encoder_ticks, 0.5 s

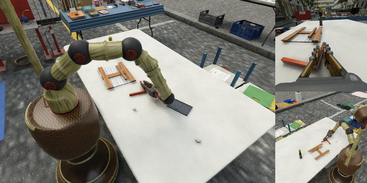R joints 25 51 28 74 60 88 24, 596 0 36, -2 96 -26, 100 2 0, 13. Torso joints 146. Base. Camera 77 -775 814, 38 63 -68, 86 -52 -1
2335,2628,2362,2893,2730,3049,2320,13,146,0,0,2048

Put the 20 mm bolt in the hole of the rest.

2334,2631,2362,2890,2730,3048,2319,13,146,0,0,2048
